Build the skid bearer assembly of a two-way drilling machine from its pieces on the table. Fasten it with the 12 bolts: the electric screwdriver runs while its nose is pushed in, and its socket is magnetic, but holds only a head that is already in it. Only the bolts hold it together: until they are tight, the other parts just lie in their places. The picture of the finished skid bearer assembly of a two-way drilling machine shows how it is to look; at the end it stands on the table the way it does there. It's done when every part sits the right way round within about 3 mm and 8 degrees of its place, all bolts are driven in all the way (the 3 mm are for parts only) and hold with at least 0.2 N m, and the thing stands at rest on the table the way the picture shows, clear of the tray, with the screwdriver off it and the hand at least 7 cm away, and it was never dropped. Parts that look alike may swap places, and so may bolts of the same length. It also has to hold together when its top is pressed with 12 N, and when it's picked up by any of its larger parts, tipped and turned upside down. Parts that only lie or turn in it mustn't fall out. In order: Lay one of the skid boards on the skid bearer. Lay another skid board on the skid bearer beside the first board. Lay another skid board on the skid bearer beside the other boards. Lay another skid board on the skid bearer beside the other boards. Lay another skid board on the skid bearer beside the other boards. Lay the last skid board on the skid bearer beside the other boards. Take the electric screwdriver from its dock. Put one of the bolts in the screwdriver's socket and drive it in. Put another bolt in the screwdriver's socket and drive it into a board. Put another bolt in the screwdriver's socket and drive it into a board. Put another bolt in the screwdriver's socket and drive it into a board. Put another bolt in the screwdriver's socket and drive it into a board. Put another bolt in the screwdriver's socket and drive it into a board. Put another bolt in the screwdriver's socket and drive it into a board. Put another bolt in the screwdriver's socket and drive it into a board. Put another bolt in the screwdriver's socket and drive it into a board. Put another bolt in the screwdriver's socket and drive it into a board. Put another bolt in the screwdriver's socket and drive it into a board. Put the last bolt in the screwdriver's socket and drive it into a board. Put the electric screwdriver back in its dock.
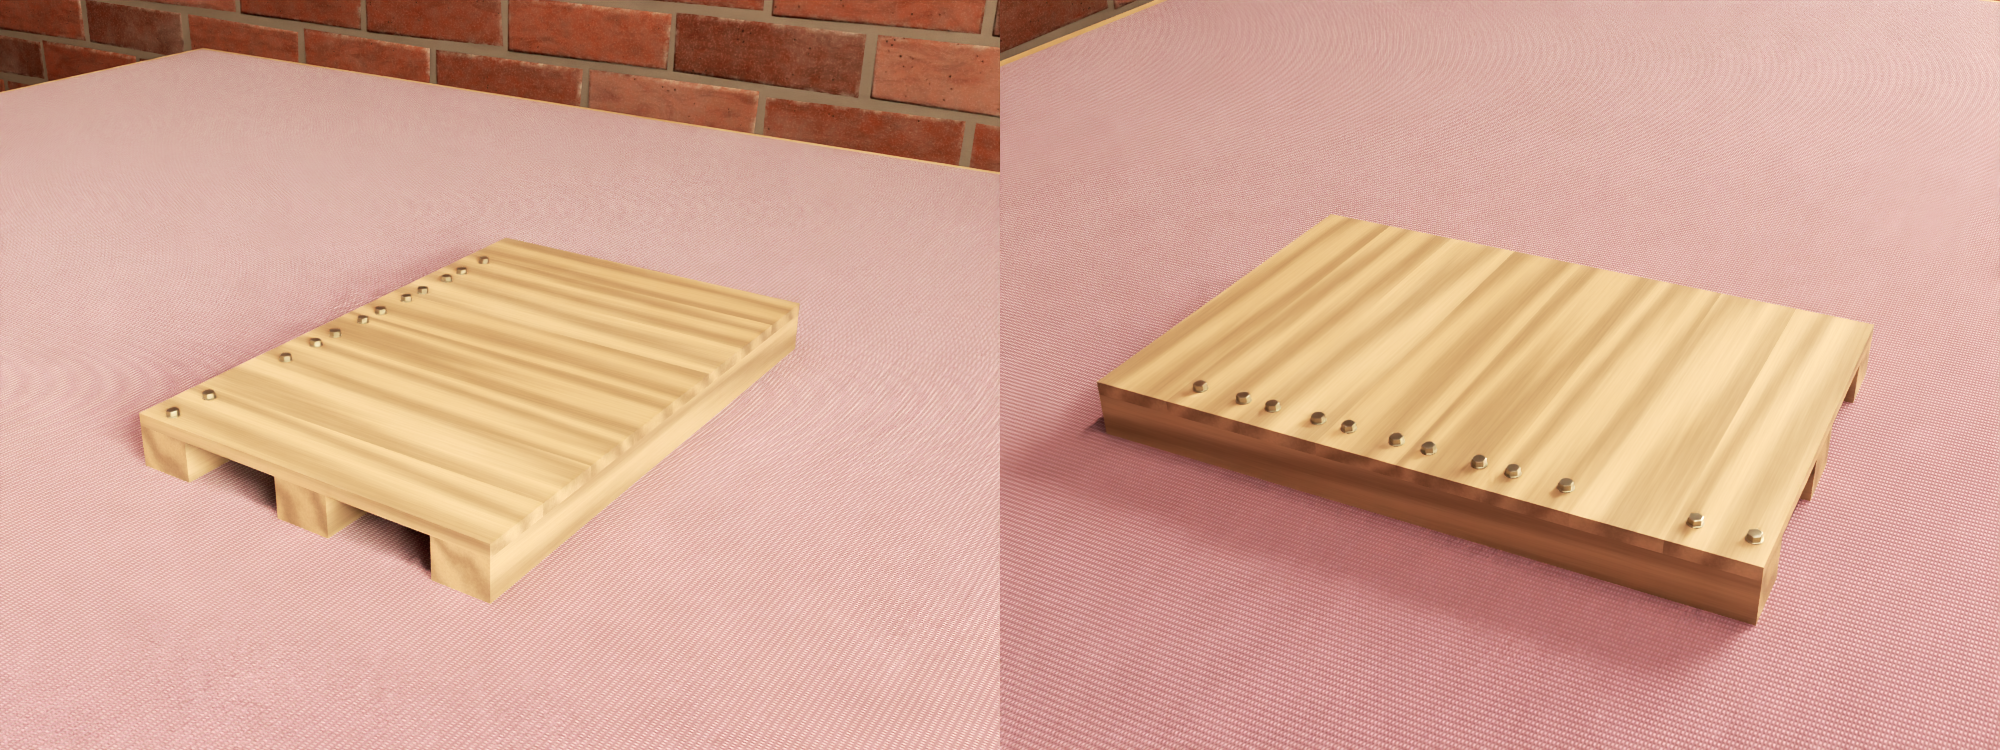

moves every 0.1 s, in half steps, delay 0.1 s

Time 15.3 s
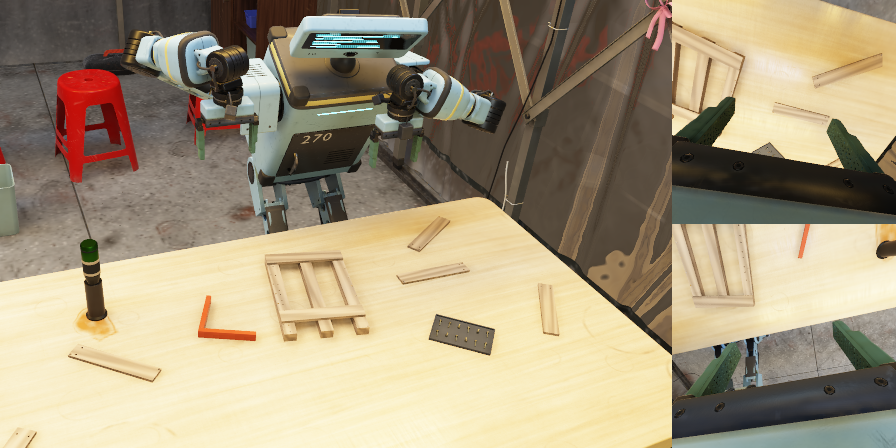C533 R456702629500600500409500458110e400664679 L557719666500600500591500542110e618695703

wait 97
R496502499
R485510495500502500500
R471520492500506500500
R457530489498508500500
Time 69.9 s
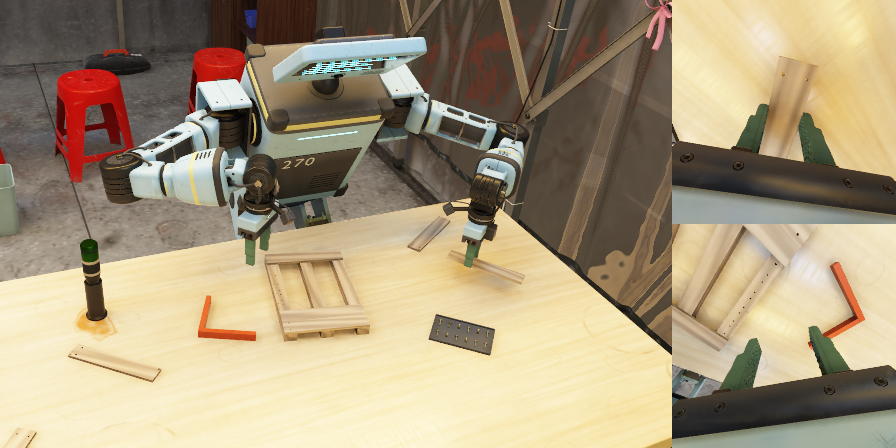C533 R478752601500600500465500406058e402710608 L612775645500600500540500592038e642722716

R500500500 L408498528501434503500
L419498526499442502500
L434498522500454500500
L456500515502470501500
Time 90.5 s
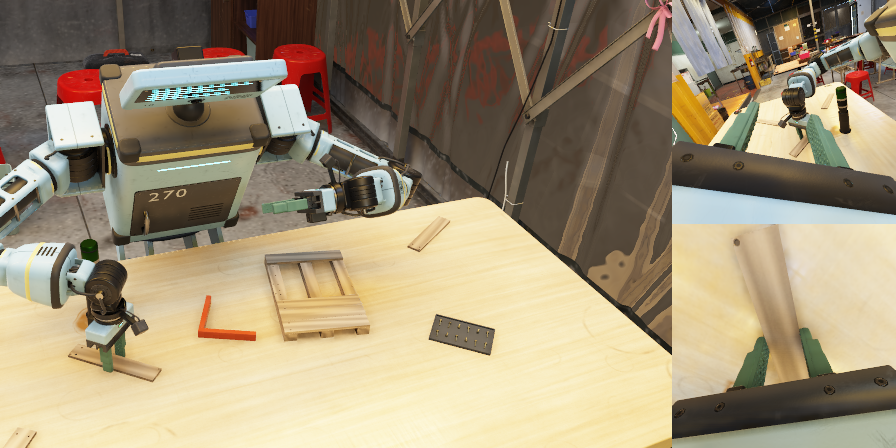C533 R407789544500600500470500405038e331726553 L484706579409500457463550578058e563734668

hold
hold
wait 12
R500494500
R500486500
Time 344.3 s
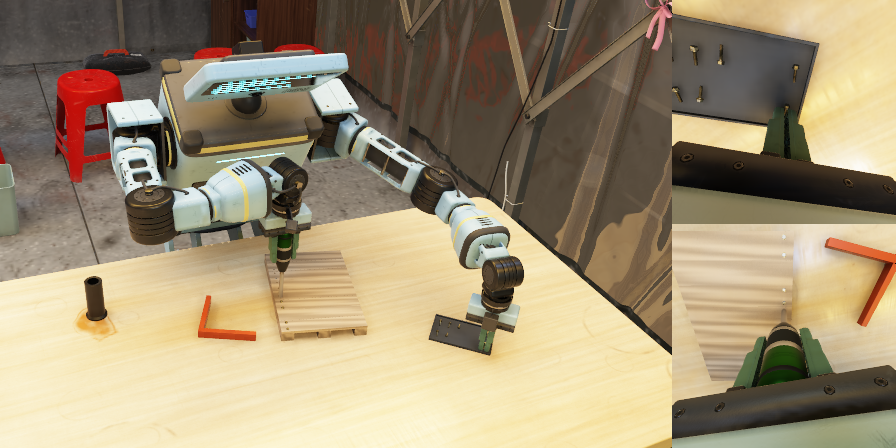C533 R493753602500600500409500458038e428703560 L614789575500600500594500466003e582724644

hold
L501504498500500500500
R500508500
hold
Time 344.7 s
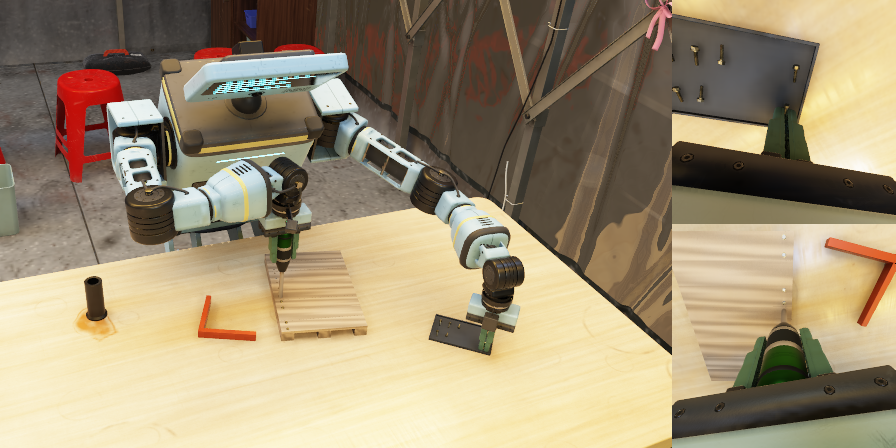C533 R492753602500600500409500458038e428703560 L614789575500600500594500466002e582724644

hold
hold
hold
hold
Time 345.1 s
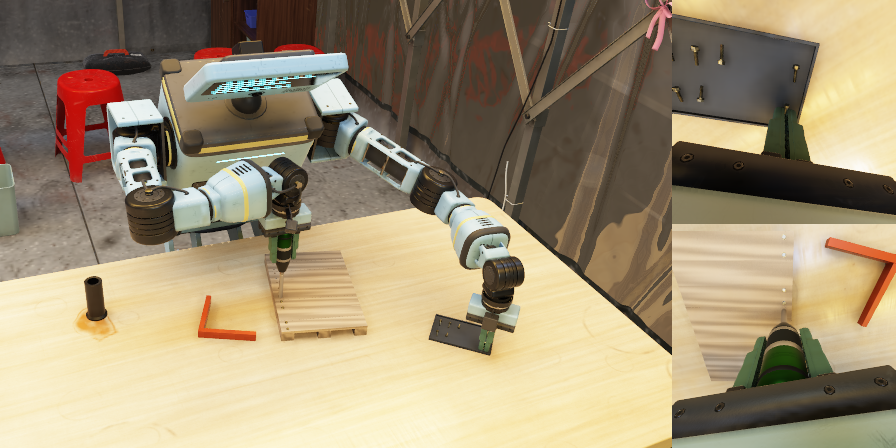C533 R492754602500600499409500458038e428703560 L614789575500600500594500466002e582724644

hold
hold
hold
L501500498
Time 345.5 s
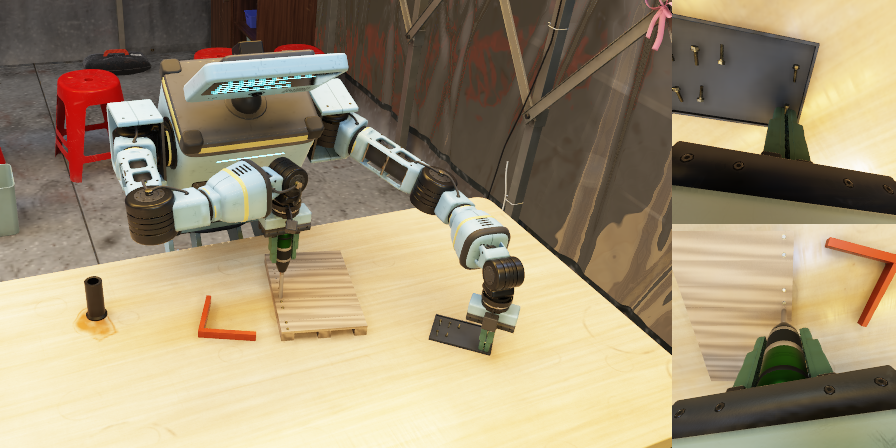C533 R492754602500600499409500458038e428703560 L614789575500600500594500466002e582724644

R500508500 L499494497
R500510500 L493484497500496500500
L482472496500488500500
L468470494500474500500
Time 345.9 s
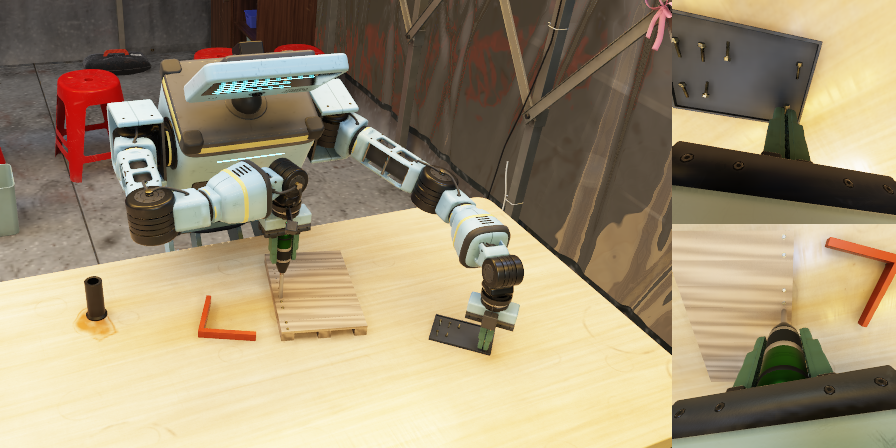C533 R492754602500600500409500458038e428703560 L613786574500600500595500468002e582724645

L449476492500458500500e515490516
L430484490499442502500
L416492487500430504500
L406496485499424511500
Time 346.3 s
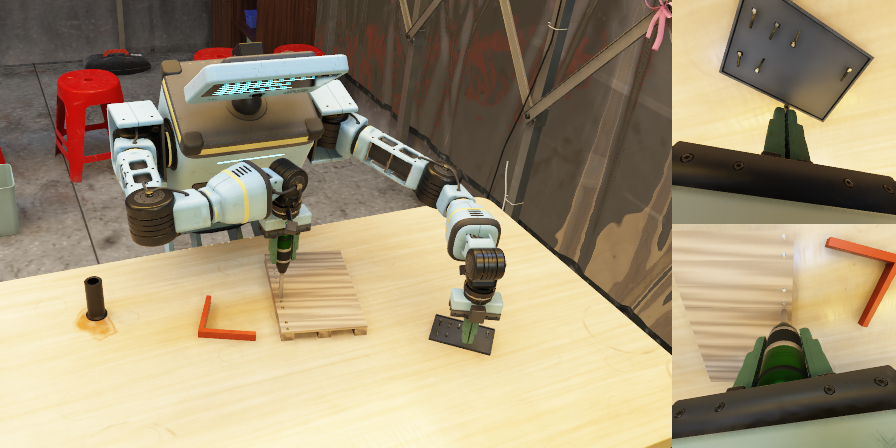C533 R492754602500600499409500458038e428703560 L598781572499600499599501510002e585723648

L402500483497422521500
L397498483496422531500e499518506
L396494483497422540500
L394492482500424548500
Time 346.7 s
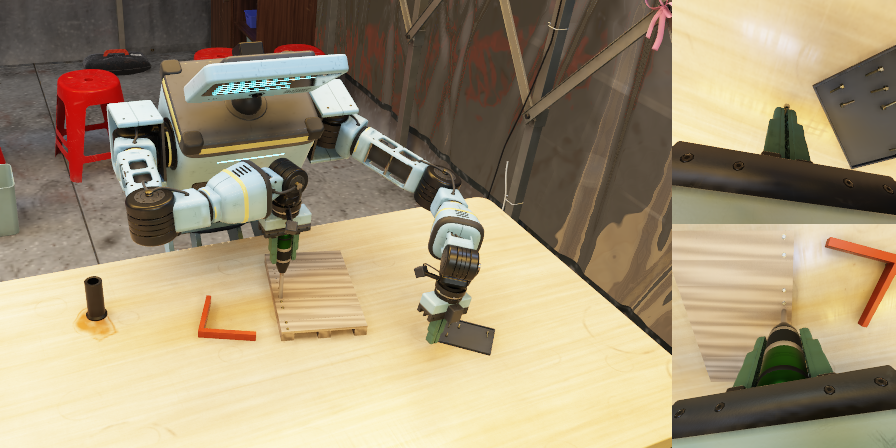C533 R492754602500600499409500458038e428703560 L578781569484598494580517557002e585726649

L393494484503426554500
L394492482508428559500e498538519
L395492480513430561500
L397492479519434564500
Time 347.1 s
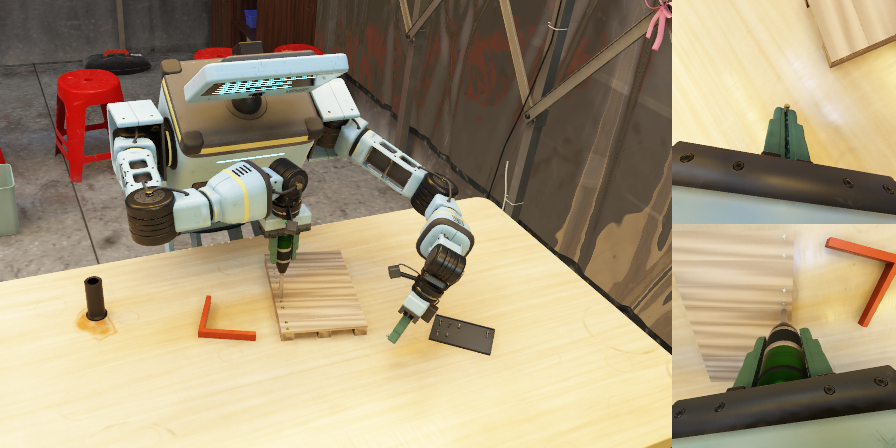C533 R492754602500600499409500458038e428703560 L555779565453586480527535589002e585733653

L396490483524438566500
L402488483528446564500e486542511
L415488483527456556500
L436490486521468545500
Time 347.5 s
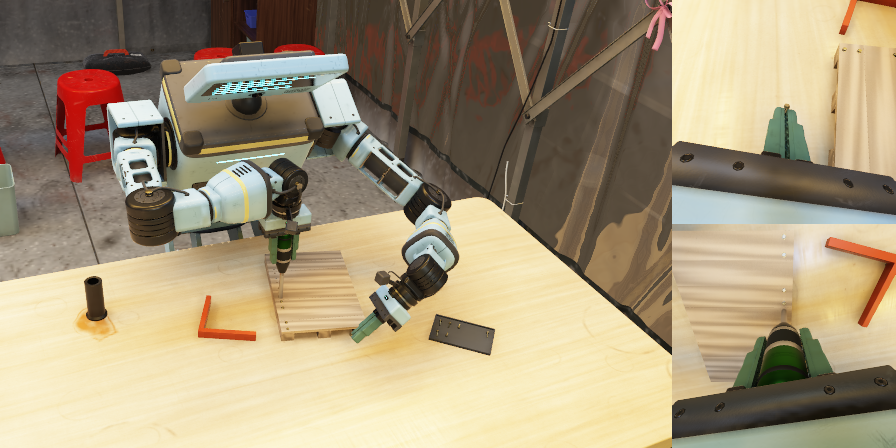C533 R492754602500600499409500458038e428703560 L531776561427560467469513594002e581744655

L458492491514478533500
L478496496509488519500
L492498498
hold
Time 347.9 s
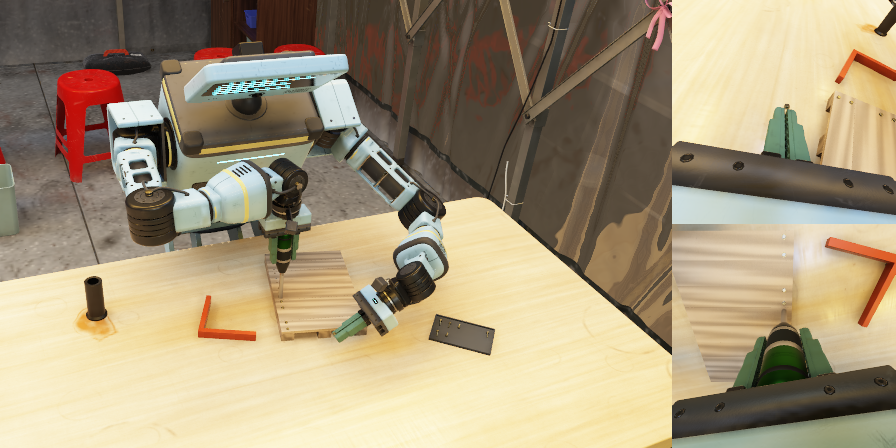C533 R492754602500600499409500458038e428703560 L525775560422550463458500591002e579748656

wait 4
R498506499
R498502499
R496498498502500496500
R489498495504500491500
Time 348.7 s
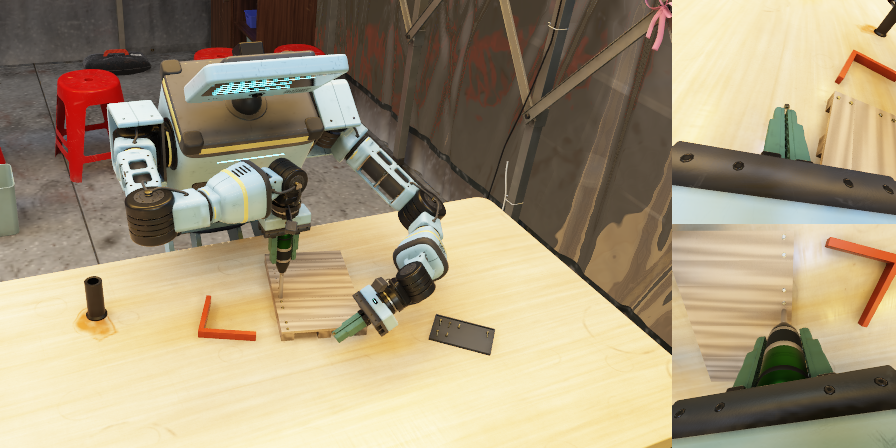C533 R492754602500600500409500458038e427703560 L525775560422550463458500591002e579748656

R480498491508500482500
R473500487512500475500
R471502487513500473500 L498500499
R471504487513500473500
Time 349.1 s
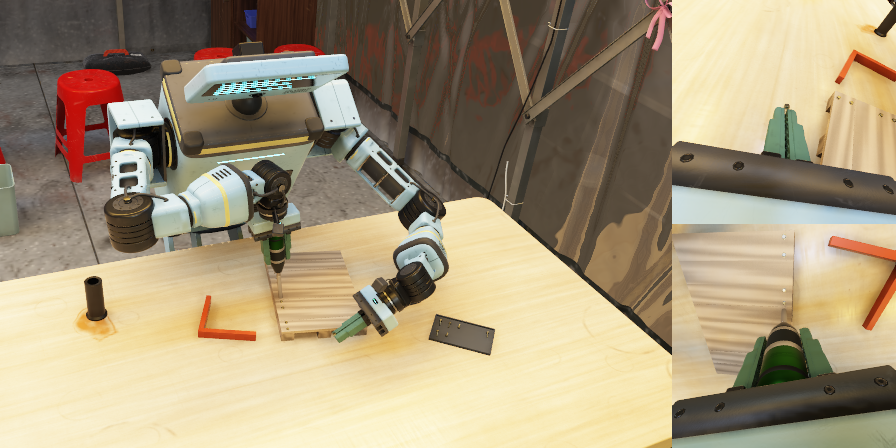C533 R489754600514599506410515458038e415707557 L525775560422550463458500591002e579748656

R473504487512500475500
R480500491508502482500
R488496497505500489500
R495492497502500496500e482494501
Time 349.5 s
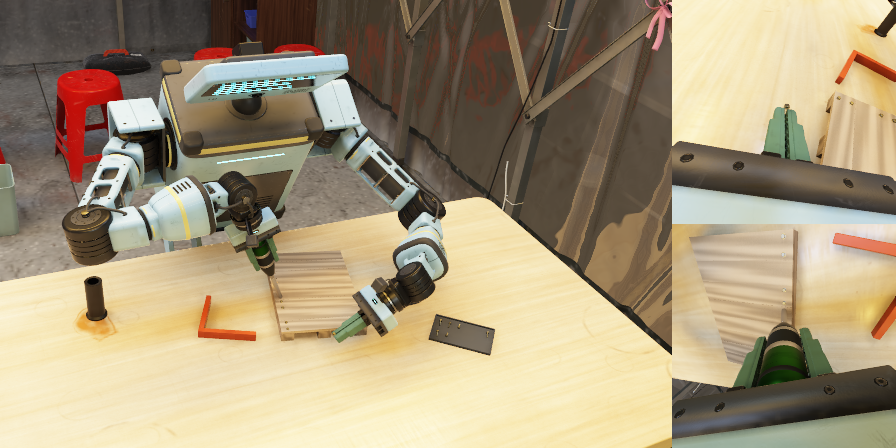C533 R483755597532594514415535461038e397715556 L525775560422550463458500591002e579748656

R498494499
hold
hold
hold
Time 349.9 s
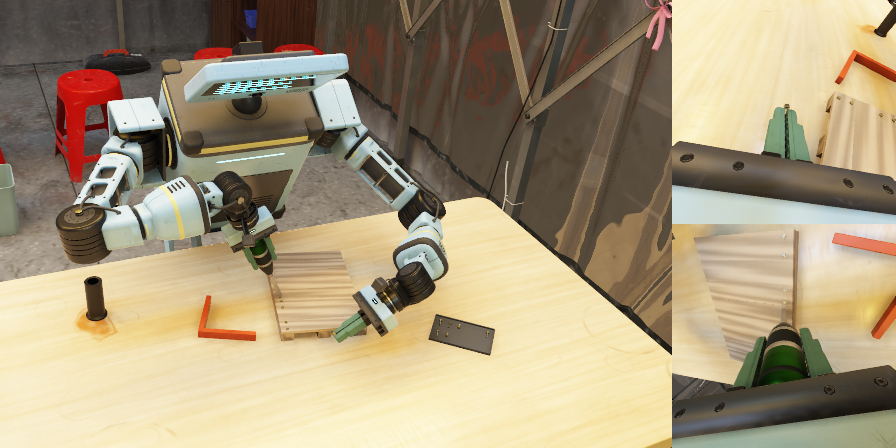C533 R482754597534593515416537461038e395714556 L525775560422550463458500591002e579748656

R500498500501500498500
hold
hold
hold
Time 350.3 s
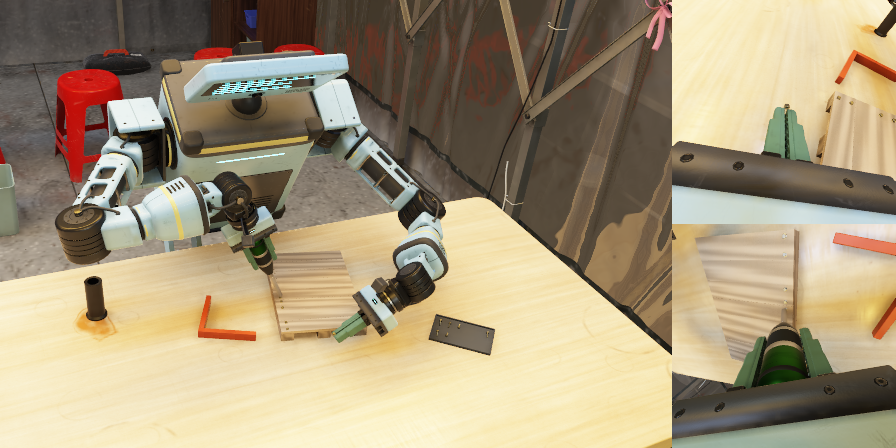C533 R483754597534593515416538461038e394714556 L525775560422550463458500591002e579748656

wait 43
R501492498
R503484495
R512476484
R523472469
R537472449
